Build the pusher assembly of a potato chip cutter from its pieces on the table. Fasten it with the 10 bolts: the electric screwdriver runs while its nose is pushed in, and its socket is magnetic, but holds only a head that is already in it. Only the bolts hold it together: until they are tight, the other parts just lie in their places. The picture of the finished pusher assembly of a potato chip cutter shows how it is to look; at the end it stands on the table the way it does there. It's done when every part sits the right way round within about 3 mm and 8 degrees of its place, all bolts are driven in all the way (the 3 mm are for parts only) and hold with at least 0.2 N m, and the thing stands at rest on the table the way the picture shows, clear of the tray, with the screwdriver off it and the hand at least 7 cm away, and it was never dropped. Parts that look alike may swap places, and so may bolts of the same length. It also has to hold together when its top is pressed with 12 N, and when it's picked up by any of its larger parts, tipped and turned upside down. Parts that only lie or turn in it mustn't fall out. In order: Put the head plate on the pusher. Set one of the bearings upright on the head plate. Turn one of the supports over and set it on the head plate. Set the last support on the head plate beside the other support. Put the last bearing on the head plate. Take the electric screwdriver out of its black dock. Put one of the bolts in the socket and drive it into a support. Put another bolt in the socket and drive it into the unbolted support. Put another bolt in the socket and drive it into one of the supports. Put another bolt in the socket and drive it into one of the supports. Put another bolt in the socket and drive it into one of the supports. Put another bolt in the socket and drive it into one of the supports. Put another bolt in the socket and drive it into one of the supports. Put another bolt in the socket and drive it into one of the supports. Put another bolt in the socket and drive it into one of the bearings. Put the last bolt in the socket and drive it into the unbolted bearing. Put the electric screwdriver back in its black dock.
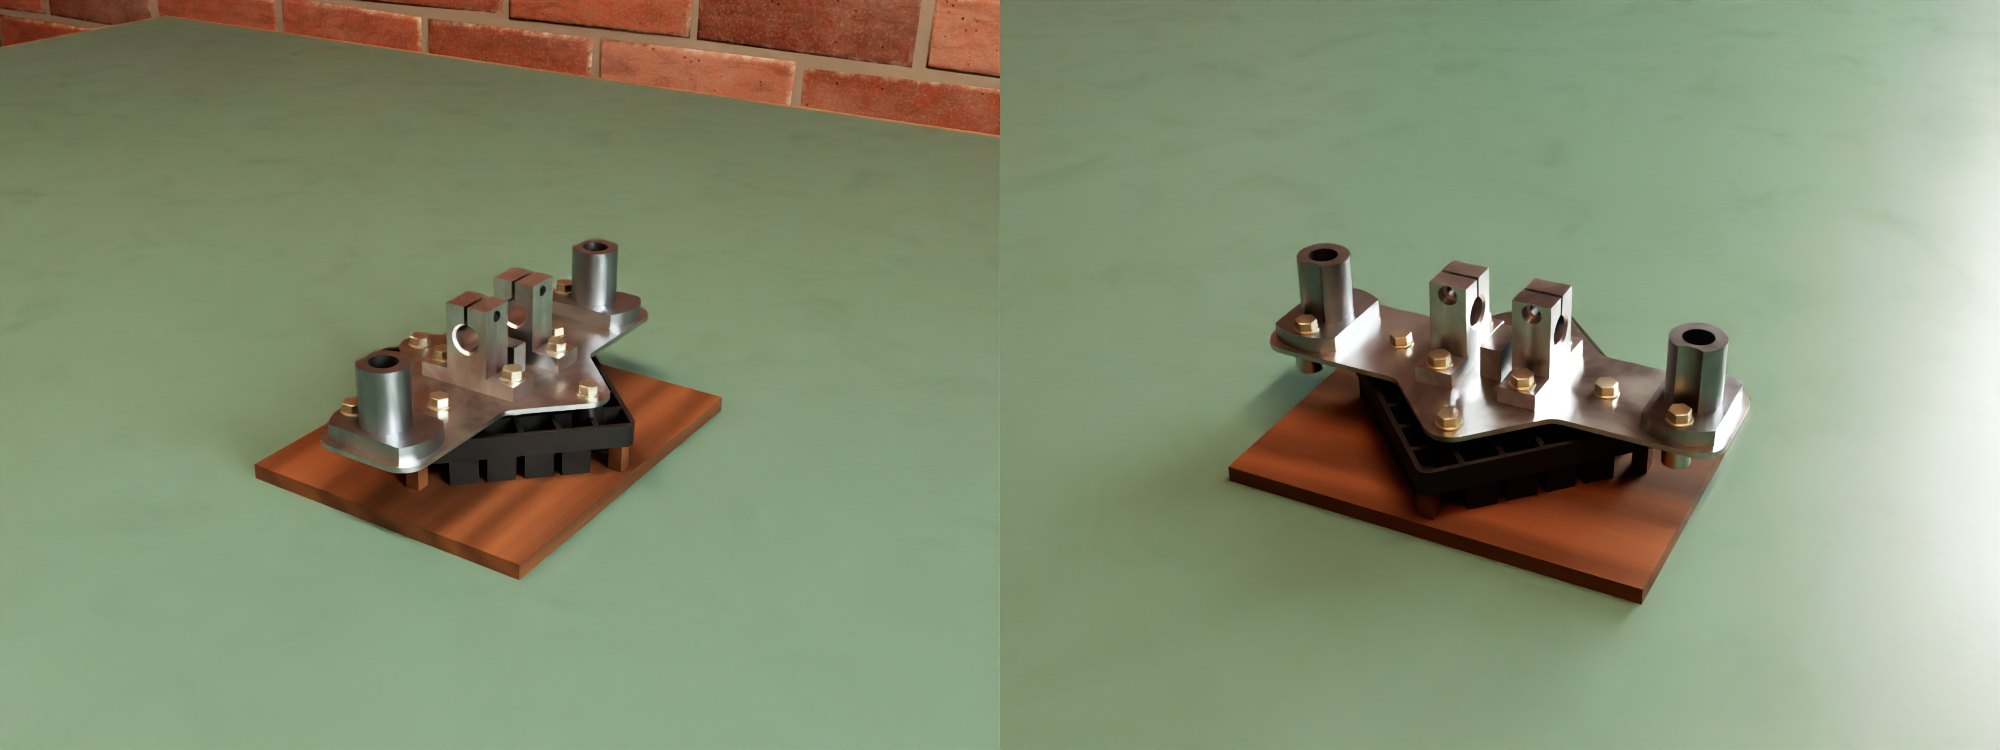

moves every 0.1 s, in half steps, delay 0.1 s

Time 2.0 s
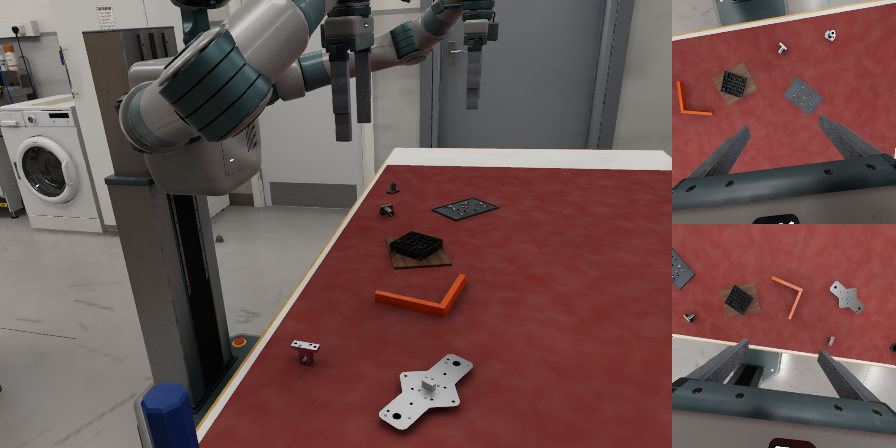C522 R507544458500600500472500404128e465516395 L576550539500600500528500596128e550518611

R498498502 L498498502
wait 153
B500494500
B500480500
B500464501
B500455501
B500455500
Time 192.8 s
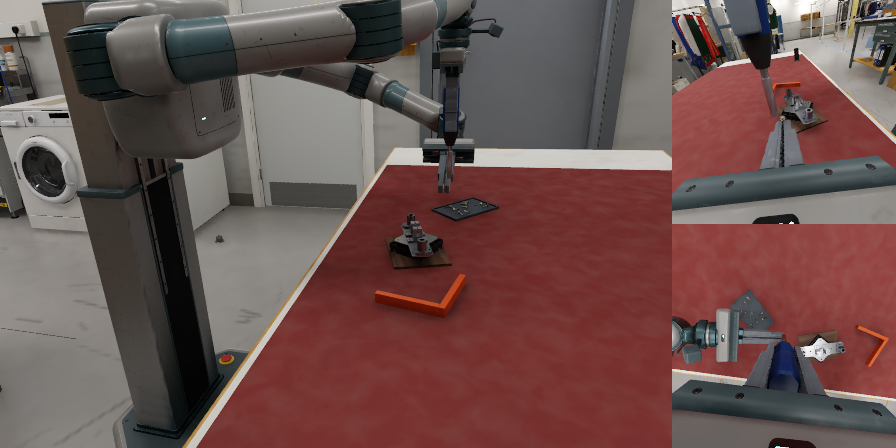C522 R563562533500600500473500404034e513504464 L560598534475538411404500527003e515544646

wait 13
R494496498
R492496500
R488498500
R486500500
R486500498
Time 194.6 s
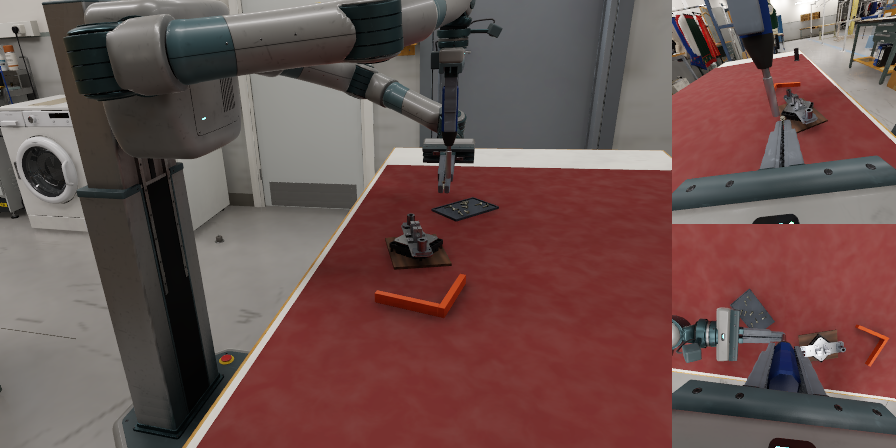C522 R562563533500600500473500404034e513504463 L560598534475538411404500527003e515544646

R486500498
L498496500
R492500500
hold
R496500500
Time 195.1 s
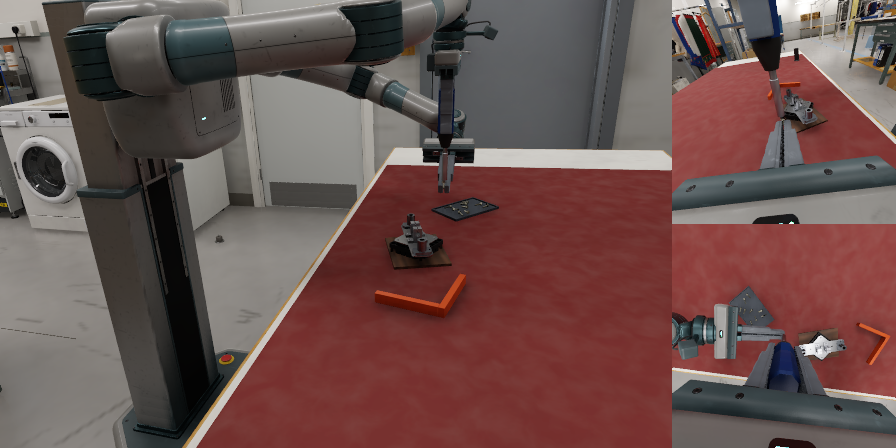C522 R560564533500600500473500404034e513505462 L560598534475538411404500528003e515544646

hold
R496498498
R496498498
R496498498
R496498498
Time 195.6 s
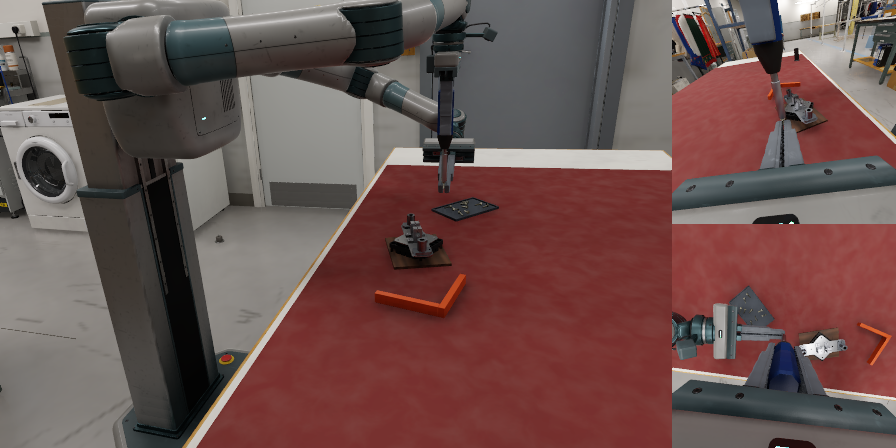C522 R560564533500600500473500404034e513505462 L560598534475538411404500527003e515544646

R496500498
hold
R496496498 L498496500
hold
hold
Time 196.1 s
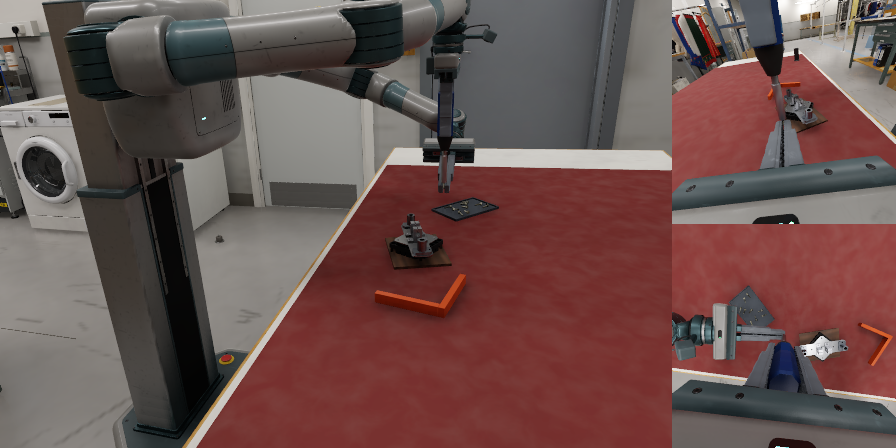C522 R560565533500600501473500404034e513506462 L560598534475538411404500528003e515544646

hold
hold
hold
hold
hold
hold
hold
hold
hold
R496494498
hold
hold
R496494498
hold
R496492498
hold
R496496498 L498496500
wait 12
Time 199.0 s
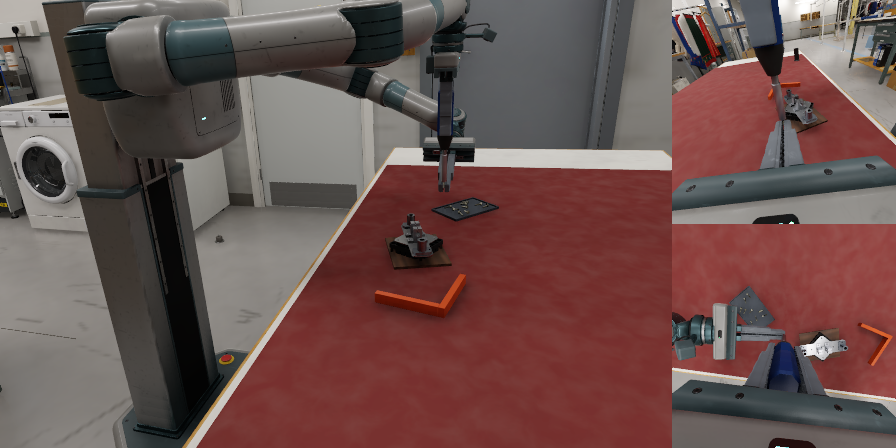C522 R560565533500600501473501404034e513505462 L560598534475539411404500528003e515544646

hold
hold
L498496498500500500514
L496498498500500500510
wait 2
R498494498
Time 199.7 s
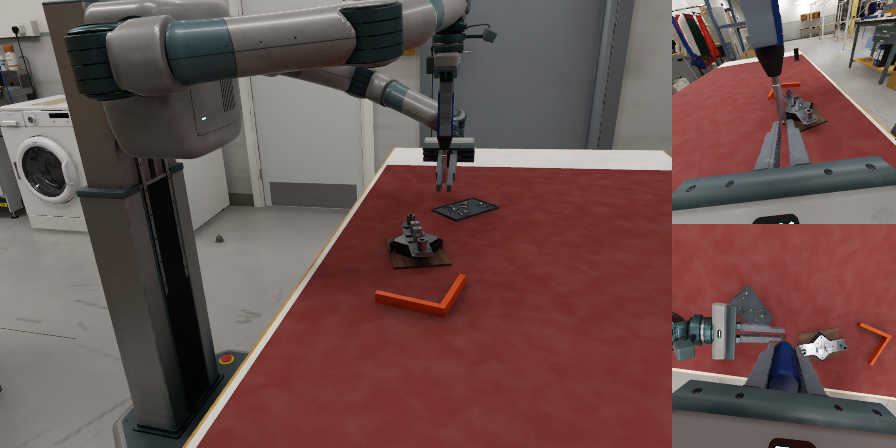C522 R560565533500600500473500404034e513505462 L560598534475538411404500528013e515544646

R498492498 L498498500
R498490498 L500498504
R494486496500506500500 L502500512500500498500e494516498
R488484490500512500500 L505504522502500496500
R477484479500522500500 L509508530508504488500
R467490467500536500500 L511512534515506478540
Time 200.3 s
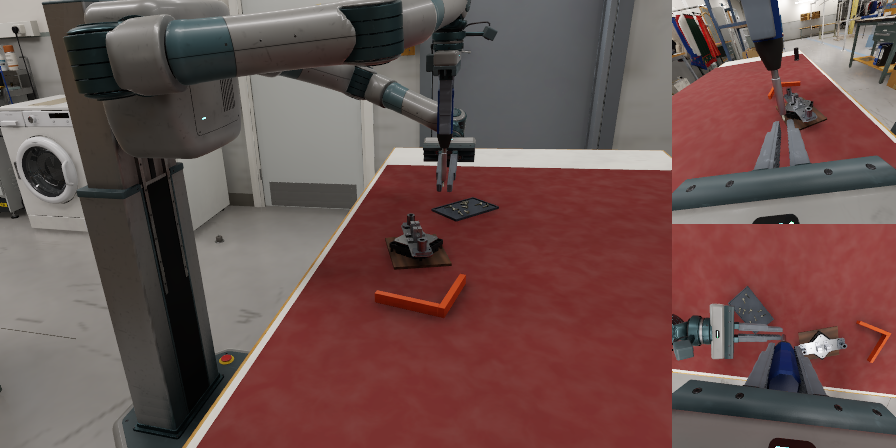C522 R559563532500600500468500405034e513504460 L561599537475539412404501528013e514545647

R459498457500548500500 L515516532523510465540
R453506451500556500500 L515520528531514457533
R449510447500560500500 L515518524535518453500
R448512445500562500500 L515518522537520453500
R448514445500562502500 L515516524539522453500
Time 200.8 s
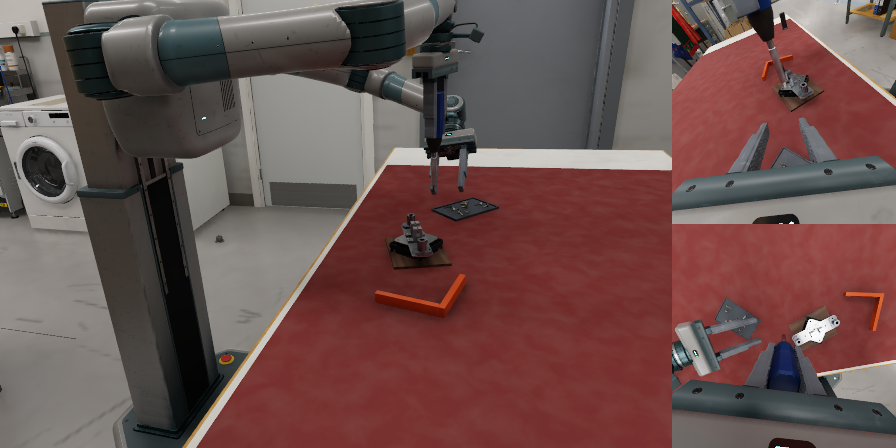C522 R550564522501600500434500425034e512506445 L564603543482563424411522540056e515537649

R449514447500562502500 L517514524539524455500
R447514447500562502500 L517510526541526457500
R447512447500562500500 L517508526541528459500
R447512447500560500500 L517508526543530461500
R446510445500556502500 L517508526545532463500
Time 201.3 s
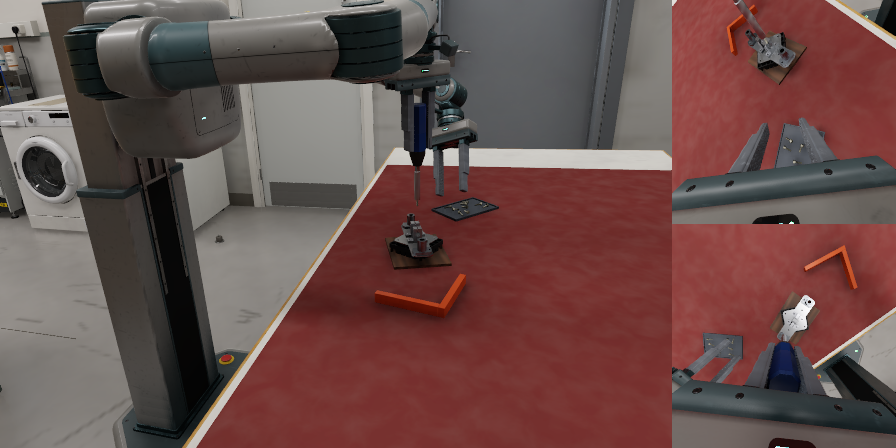C522 R539568511501600500406501465034e508509430 L568606549495586450431533565056e519530647

R451512449500548502500 L517510524545532465500
R457516453500538502500 L519514525545532467500e535478459
R465526465500526500500 L519518525547534471500
R475534477500516500500 L519518527547534473500
R486538488 L517518524545532477500
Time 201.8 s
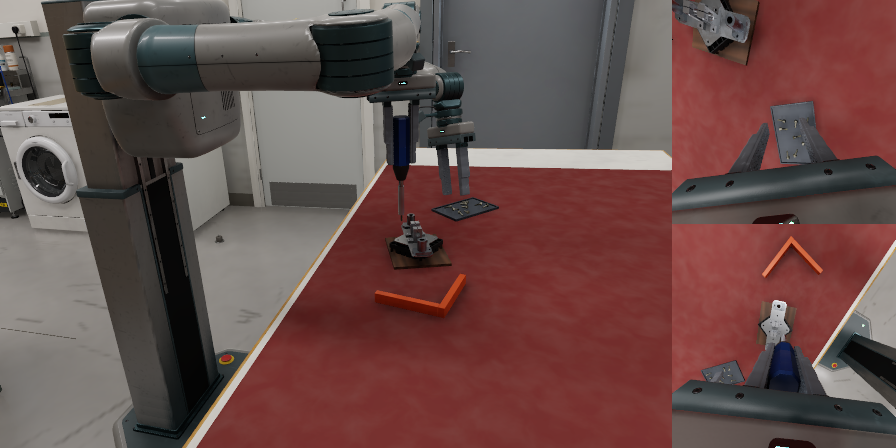C522 R530573500500600500400500496034e504512419 L573610555510598482459520589056e526525639

R494536496 L513516522539526481500
R496526500 L510508516530518487500
R498514500 L504504510520512493500
hold
R498498498 L498500500504502498500
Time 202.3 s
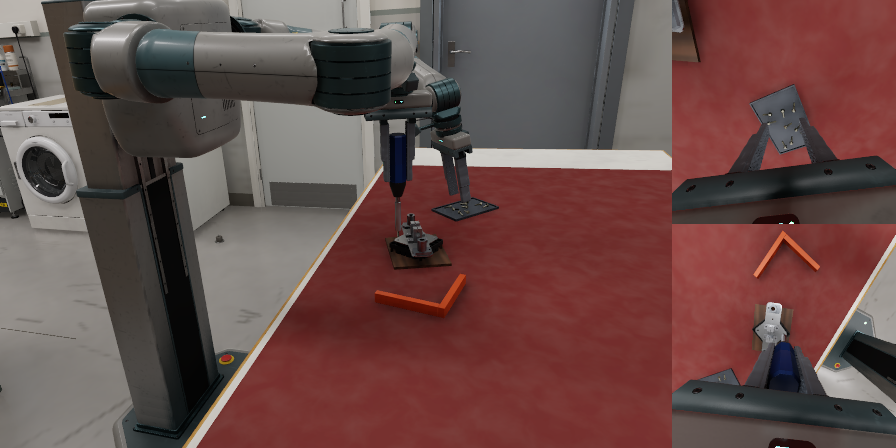C522 R529580500500600500400500498034e504516419 L576613559520598504476501597056e530525632

hold
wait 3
R496496500
hold
hold
hold
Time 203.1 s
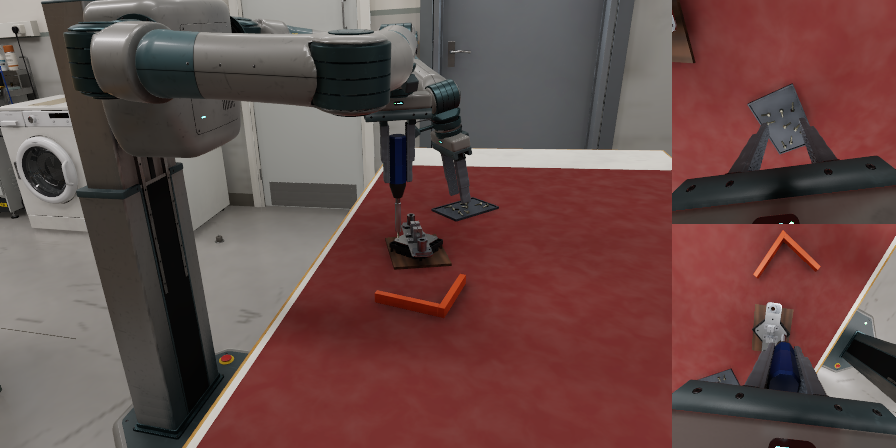C522 R529581500500600500400500498034e504516419 L576613559520598505476500597056e530525632

hold
R498496498
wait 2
R496498500
hold
R496500500
R496500498
hold
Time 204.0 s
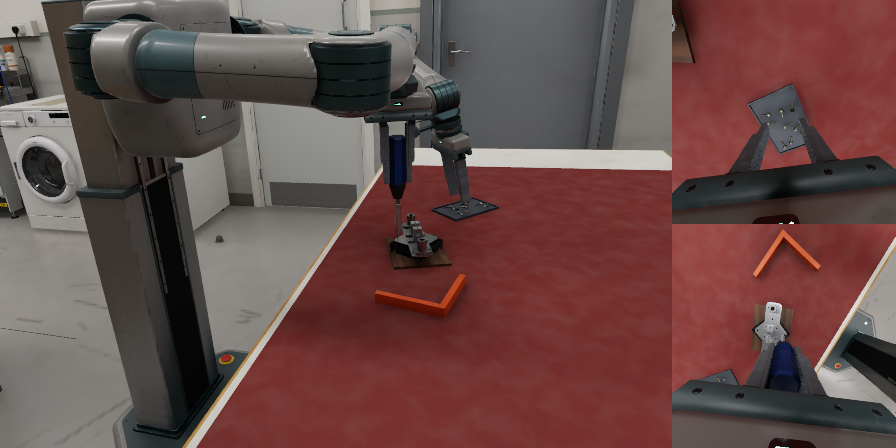C522 R529581500500600500400500498034e504517419 L576613559520598505476500597056e530525632

R498500496
hold
R500500498
R500500500
R500500502
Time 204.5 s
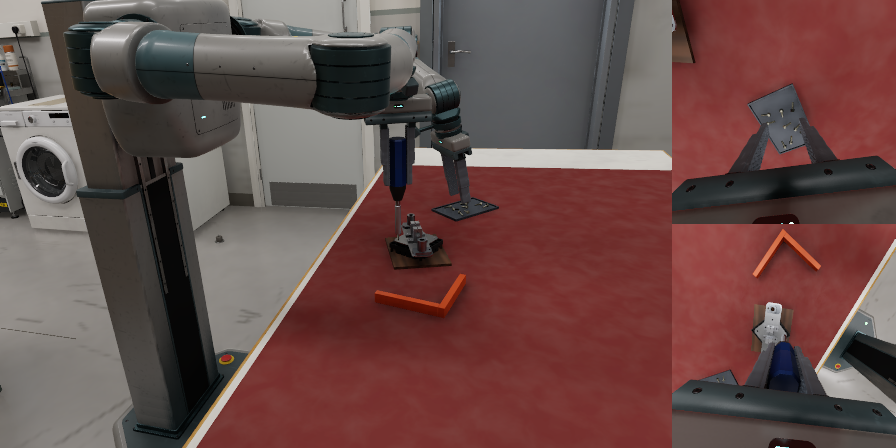C522 R529582500500600500400500498034e503518419 L576613559520598505476500597056e530525632

R498500504
R494500504
R492500500
R492500498
R494498494
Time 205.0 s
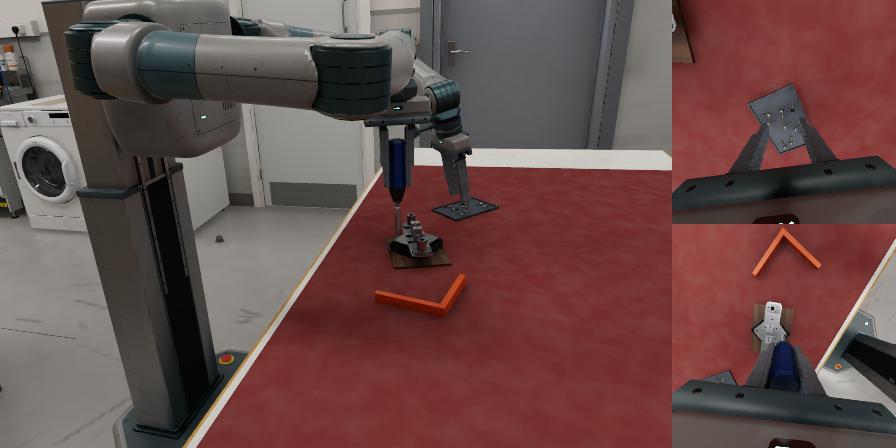C522 R528583500500600499400500498034e504518419 L576613559520598505476500597056e530525632

R496498494
R500500494
R502500496
R504500498
R502500502
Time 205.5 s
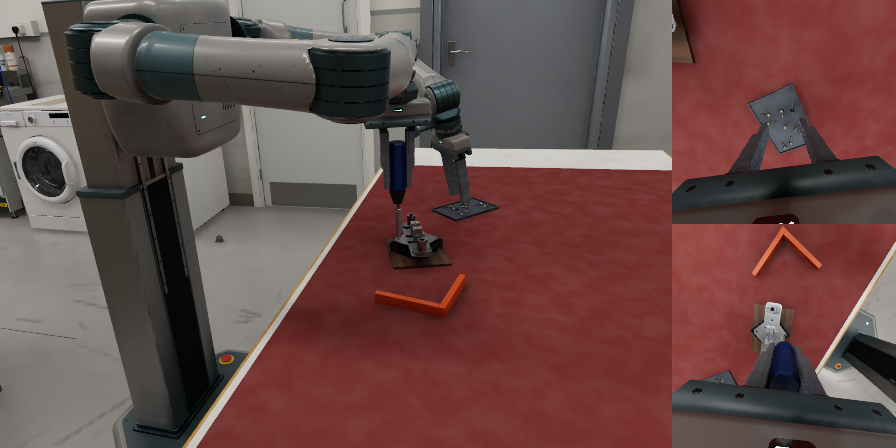C522 R529584499500600500400500498034e503519418 L576613559520598505476500597056e530525632

R498500502
R496500502
hold
R496500500
hold
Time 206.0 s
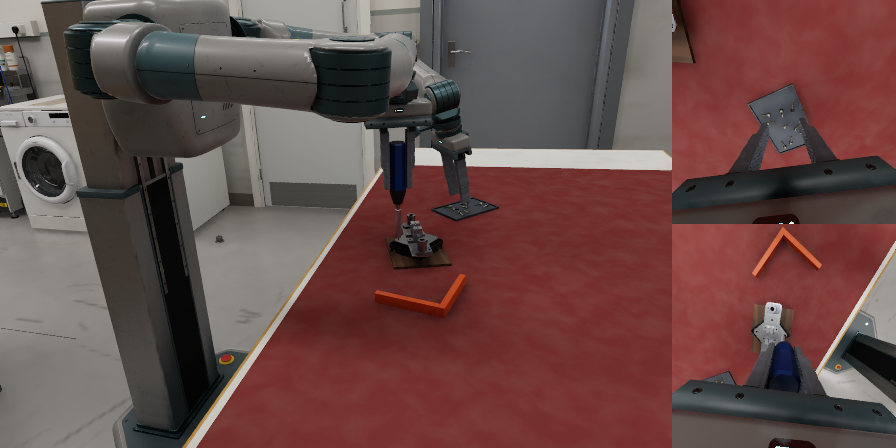C522 R529584500500600499400500498034e504519419 L576613559520598505476500597056e530525632

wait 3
L498496500
Re498528498
Le504496494
hold
hold
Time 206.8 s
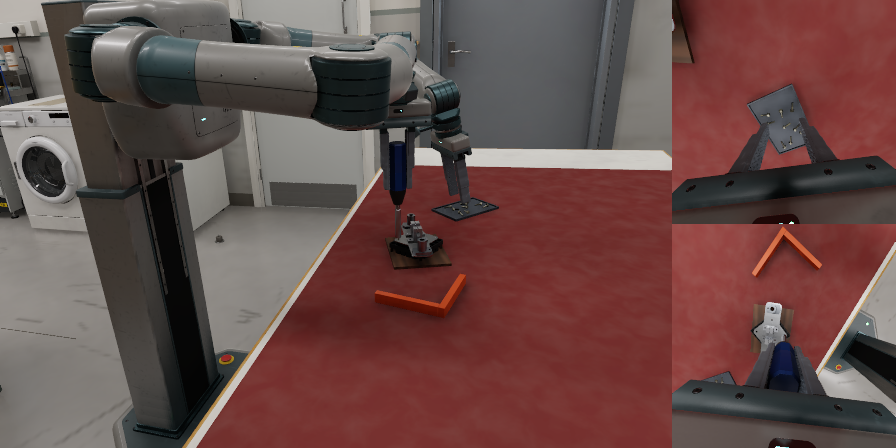C522 R529584500500600499400500498034e503521419 L576613559520598505476500597056e530524632

R496500498
hold
hold
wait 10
L498498498502500500460
L498500498502500500460
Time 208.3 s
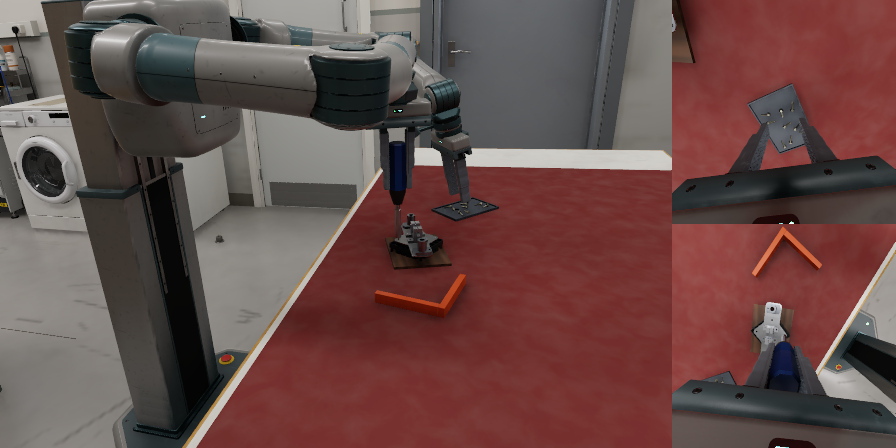C522 R529584500500600499400500498034e503521419 L576613559520598505476500597056e531524632

R498498500 L498504498500500500464
R498500500 L498510498500498500500
R498502500 L498518498500496500500
R498504500 L498524498500496500500
R498506498 L498524498
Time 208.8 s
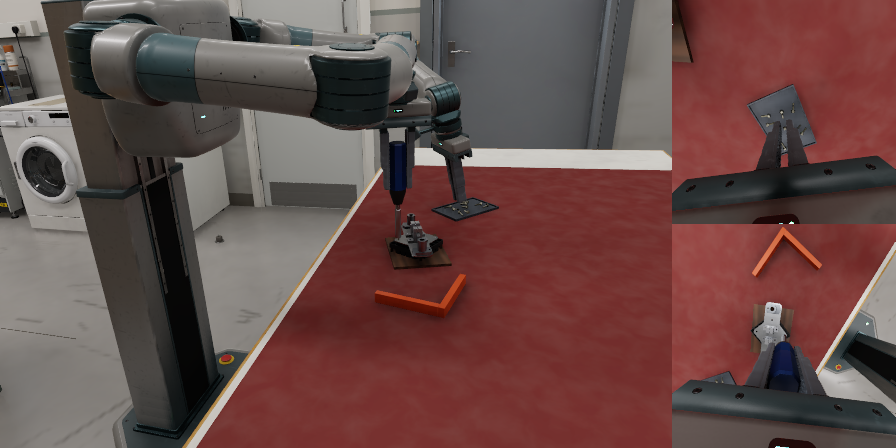C522 R529584500500600499400500498034e503521419 L576616559520598505475500597009e531526631

R498508498 L498518498500498500500
R498508500 L498512498
R498508500 L498508498
R498508500 L496508498
L498506498
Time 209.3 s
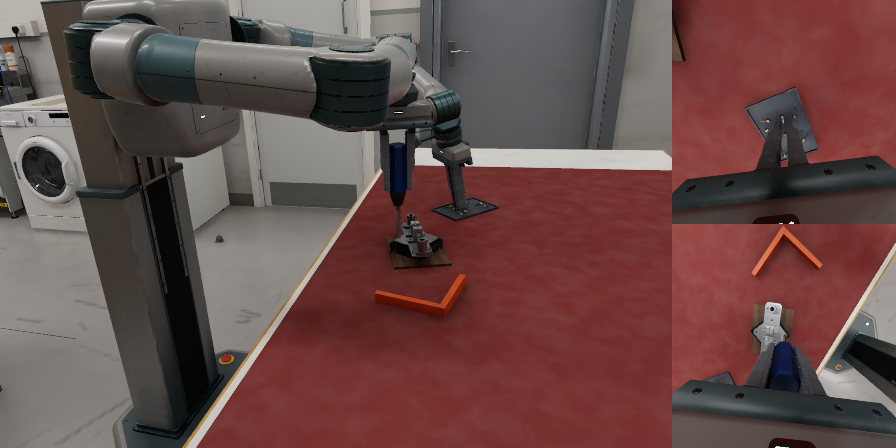C522 R529585500500600499400500498034e503522420 L576620559520598506474500597009e531528630

R498508498 L498506498
R498510498
L498500500
hold
R498510500
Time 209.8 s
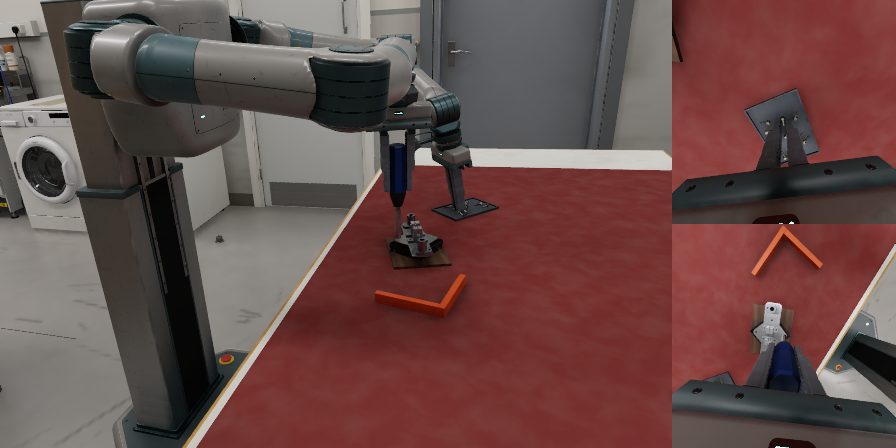C522 R529585500500600499400500498034e503522419 L576621559520598506474500597010e531529630

hold
hold
hold
hold
R498508498
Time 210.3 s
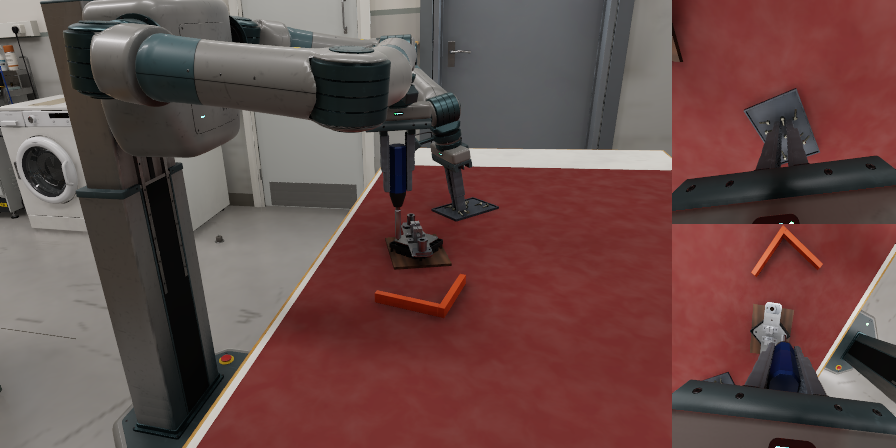C522 R529586500500600499400500498034e503522420 L576621559520598505474500597010e531529630

hold
L498498498500500500490
hold
hold
hold
